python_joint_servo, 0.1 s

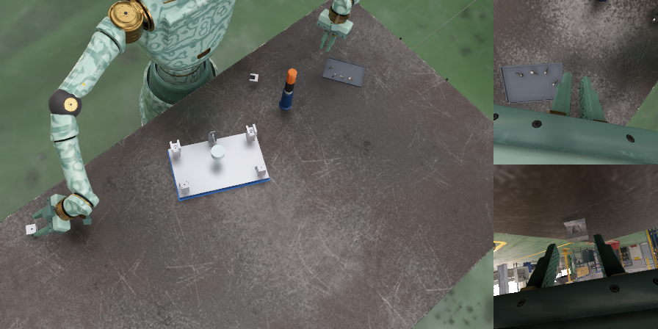R joints 88 74 -123 58 82 -84 149, 316 -794 50, -38 -70 -61, 88 -47 -1, 48. L joints 60 79 -52 118 -114 92 -64, 427 334 154, 9 -30 -95, -95 -31 0, 13. Torso joints 269. Base. Camera 1129 -754 1795, -29 31 -90, 65 76 6
right.servo_j([1.544, 1.284, -2.148, 1.014, 1.435, -1.470, 2.598])
right.gripper.move(0.048)
left.servo_j([1.047, 1.381, -0.910, 2.061, -1.983, 1.602, -1.117])
left.gripper.move(0.013)
torso.move(0.269)
base.move(0.000, 0.000, 0.000)

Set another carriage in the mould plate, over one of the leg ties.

right.servo_j([1.529, 1.271, -2.148, 0.989, 1.440, -1.451, 2.586])
